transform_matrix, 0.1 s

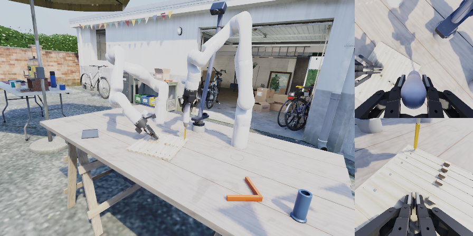R 379 -78 36, -49 52 -70, 67 74 8, 6. L 249 51 213, -22 -27 -94, -74 67 -1, 36. Camera 1170 656 466, -78 -57 -27, -60 80 6
right matrix: -0.558 0.673 -0.486 0.379 0.429 0.735 0.524 -0.078 0.710 0.084 -0.699 0.036; gripper: 0.006
left matrix: -0.629 -0.745 -0.223 0.249 -0.694 0.667 -0.270 0.051 0.350 -0.015 -0.937 0.213; gripper: 0.036

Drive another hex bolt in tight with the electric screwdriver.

right matrix: -0.562 0.674 -0.479 0.379 0.432 0.733 0.525 -0.078 0.705 0.088 -0.703 0.029; gripper: 0.008
left matrix: -0.629 -0.744 -0.227 0.249 -0.694 0.668 -0.269 0.051 0.351 -0.012 -0.936 0.220; gripper: 0.000
